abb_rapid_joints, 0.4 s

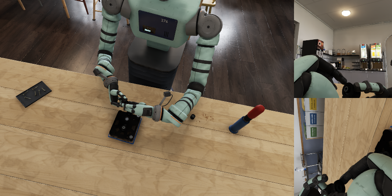R joints 24 12 -17 117 56 -52 140, 521 -4 959, 31 86 39, 67 9 -74, 5, tips 14 26 105, 14 49 106, 5 38 52. L joints 41 14 -5 92 114 -73 8, 527 6 966, -25 -88 -40, -69 45 -57, 21, tips 13 -16 104, 13 -63 106, 5 -37 62. Torso joints 192. Base. Camera 846 158 1554, -53 -12 -84, -32 94 7
T_ROB_R: MoveAbsJ [24.1,12.1,-16.7,117.3,56.0,-51.9,139.9], vmax, fine, tool0;
T_ROB_R: g_MoveTo 5.0;
T_ROB_R: Set_thumb [13.6,25.8,104.5];
T_ROB_R: Set_index [14.0,48.9,105.7];
T_ROB_R: Set_middle [5.3,37.8,52.4];
T_ROB_L: MoveAbsJ [40.7,13.7,-4.8,92.1,113.6,-73.1,7.7], vmax, fine, tool0;
T_ROB_L: g_MoveTo 21.4;
T_ROB_L: Set_thumb [12.7,-15.8,104.4];
T_ROB_L: Set_index [12.5,-62.8,105.7];
T_ROB_L: Set_middle [5.4,-36.8,61.9];
Set_torso [191.9];
Set_base [0.0,0.0,0.0];

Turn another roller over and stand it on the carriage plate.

T_ROB_R: MoveAbsJ [22.9,18.9,-16.8,117.4,63.7,-48.6,133.2], vmax, fine, tool0;
T_ROB_R: g_MoveTo 0.0;
T_ROB_R: Set_thumb [14.7,33.8,102.4];
T_ROB_R: Set_index [14.0,40.9,102.7];
T_ROB_R: Set_middle [5.3,37.8,52.3];
T_ROB_L: MoveAbsJ [40.4,17.8,-2.3,93.8,116.0,-76.3,10.8], vmax, fine, tool0;
T_ROB_L: Set_thumb [12.9,-15.9,104.4];
T_ROB_L: Set_index [12.9,-63.4,104.9];
T_ROB_L: Set_middle [5.3,-36.9,62.1];
Set_base [0.0,-0.2,0.0];
